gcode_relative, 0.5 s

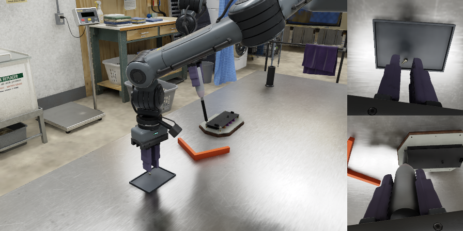R 416 33 189, -24 12 -96, -32 -95 -4, 31. L 521 384 40, -1 1 -100, 62 79 0, 18. Base. Camera 349 1130 513, 13 -91 -39, -99 -14 0

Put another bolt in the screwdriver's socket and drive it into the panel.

T1 G91 G1 X-0.9 Y1.1 Z-4.7 A-0.8 B-0.8 C-0.2 S0.0
